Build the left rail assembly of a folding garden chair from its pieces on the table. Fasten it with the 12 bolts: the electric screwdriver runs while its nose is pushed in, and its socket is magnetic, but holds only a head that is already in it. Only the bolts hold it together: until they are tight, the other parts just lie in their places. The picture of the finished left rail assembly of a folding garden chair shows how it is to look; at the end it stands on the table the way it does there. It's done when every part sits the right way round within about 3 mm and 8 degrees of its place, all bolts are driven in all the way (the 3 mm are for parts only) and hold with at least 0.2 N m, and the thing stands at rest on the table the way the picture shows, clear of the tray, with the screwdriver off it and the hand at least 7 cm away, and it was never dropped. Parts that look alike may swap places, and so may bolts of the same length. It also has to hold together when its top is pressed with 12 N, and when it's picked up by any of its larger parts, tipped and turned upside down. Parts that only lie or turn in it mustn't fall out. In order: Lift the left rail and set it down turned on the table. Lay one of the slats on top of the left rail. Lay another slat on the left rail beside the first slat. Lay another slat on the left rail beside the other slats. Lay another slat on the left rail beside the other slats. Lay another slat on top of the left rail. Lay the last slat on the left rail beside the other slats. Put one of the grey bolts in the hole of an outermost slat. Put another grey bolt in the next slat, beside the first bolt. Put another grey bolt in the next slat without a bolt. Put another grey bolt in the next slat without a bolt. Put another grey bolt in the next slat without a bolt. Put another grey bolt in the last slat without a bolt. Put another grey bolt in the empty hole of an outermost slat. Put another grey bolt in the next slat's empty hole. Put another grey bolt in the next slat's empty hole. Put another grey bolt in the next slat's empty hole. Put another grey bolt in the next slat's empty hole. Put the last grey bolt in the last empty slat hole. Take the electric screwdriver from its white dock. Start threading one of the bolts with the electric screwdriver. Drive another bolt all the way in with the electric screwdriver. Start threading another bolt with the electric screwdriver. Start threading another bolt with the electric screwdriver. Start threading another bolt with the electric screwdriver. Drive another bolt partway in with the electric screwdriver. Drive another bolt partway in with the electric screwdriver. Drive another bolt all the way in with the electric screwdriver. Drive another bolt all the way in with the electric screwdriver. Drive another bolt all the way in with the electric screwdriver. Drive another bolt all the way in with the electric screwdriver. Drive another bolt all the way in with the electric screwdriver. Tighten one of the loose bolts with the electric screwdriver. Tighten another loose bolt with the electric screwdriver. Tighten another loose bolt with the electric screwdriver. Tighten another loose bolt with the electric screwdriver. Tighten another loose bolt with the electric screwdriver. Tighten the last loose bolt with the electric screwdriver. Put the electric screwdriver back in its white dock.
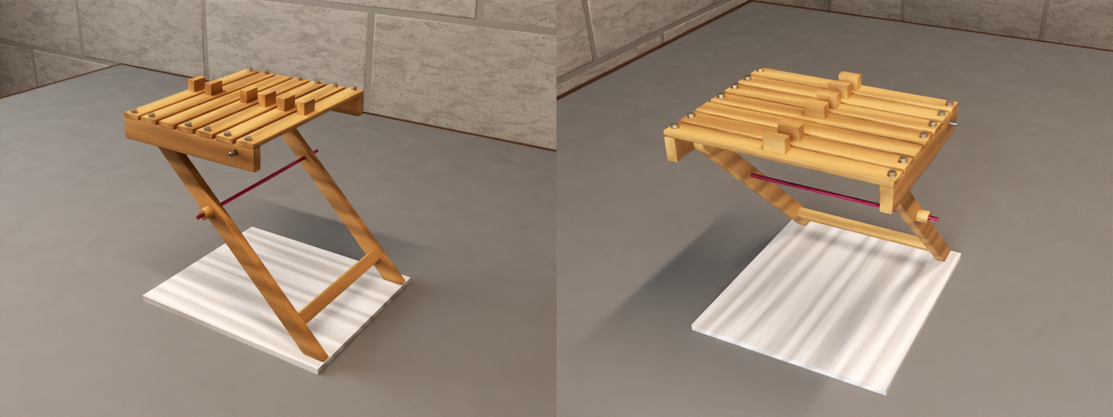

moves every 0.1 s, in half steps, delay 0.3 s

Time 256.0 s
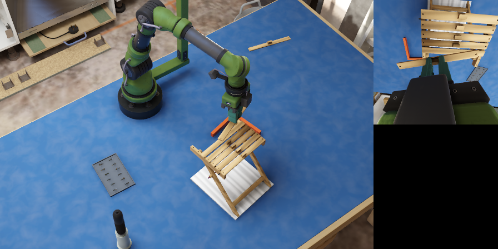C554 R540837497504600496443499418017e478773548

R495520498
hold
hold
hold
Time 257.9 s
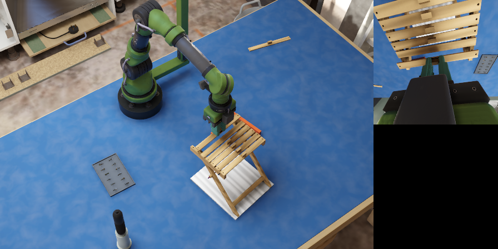C554 R529845492502600500428501431017e476773547

R502516499
R500512500
R500508500
hold
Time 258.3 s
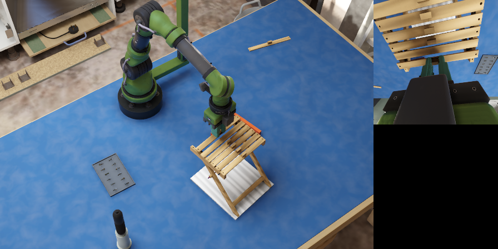C554 R529847492501600500428501431017e476773546

hold
hold
hold
hold
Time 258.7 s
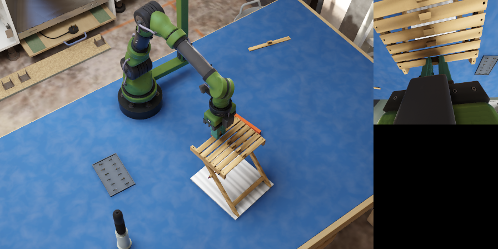C554 R529849492500600500427500431017e477773546

R500500500500500500515
R500500500500500500513
hold
hold
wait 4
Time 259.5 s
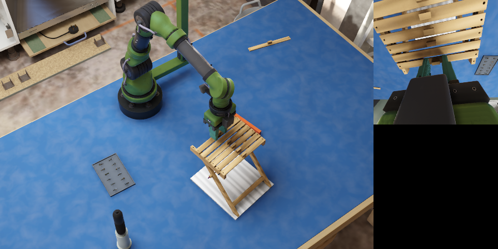C554 R529849492501600500427500431030e477773546

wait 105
R501492502
R501480502
R512464512501496502500
R527454527499492503504
R548460549497488503500
R563478569497484503500
R569496579498480505500
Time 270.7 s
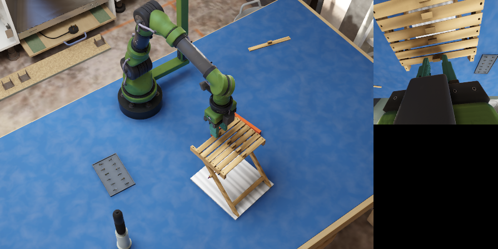C554 R530845493500600500428500430030e476773547

R568504582496478506505
R563514584495478509500
R559522586495478509500
R553530586497476508500
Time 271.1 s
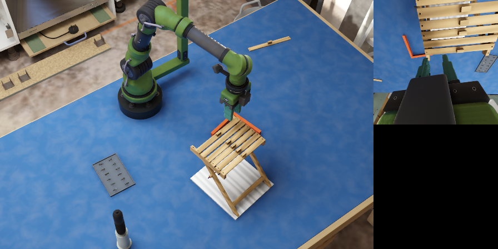C554 R542839506497600498437497423034e479773549

R548536586495474509500
R542544586495474509503
R537548589495474509500
R532552589497474508496
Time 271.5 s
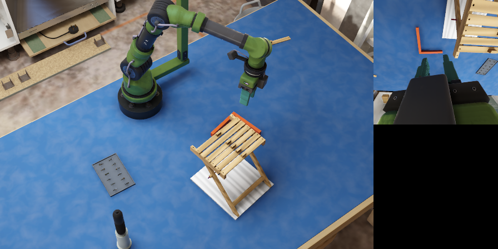C554 R555844524492599494451490413035e487775551

R530554589496474506497e542520510
R527554591497472503500
R525552592498472501500
R524548594499474498508
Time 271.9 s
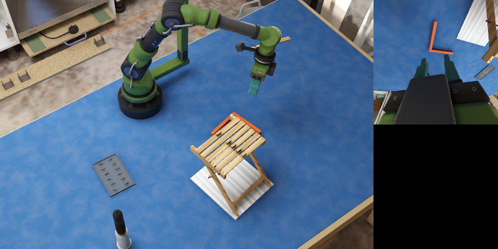C554 R563854543487598488470484406038e496779554

R522544595499474498500
R519540599502474495500
R520538600503474492500
R519534603505476491500
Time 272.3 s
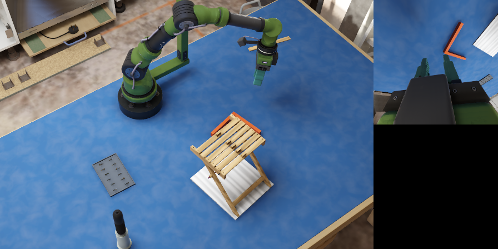C554 R569865563488598483489482402036e504783558

R519532603506478489500
R517530604510478487500e521520524
R514528607511478486500e525524513
R510528609513480485500e527528508
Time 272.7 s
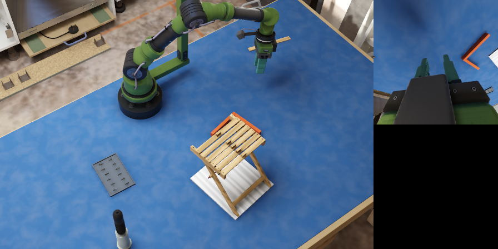C554 R573873585495598483507483402036e510787565

R507526611515480485500e528530510
R504524609516482487500e528532510
R503526608518482486500e533538510
R501534593517486488500e535544505
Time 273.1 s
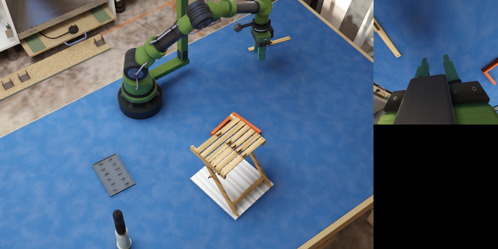C554 R575880608507599491522489403036e516793569

R500540574513488490500e531544506
R500538546508492494500
R499530518e515524500
R501518502
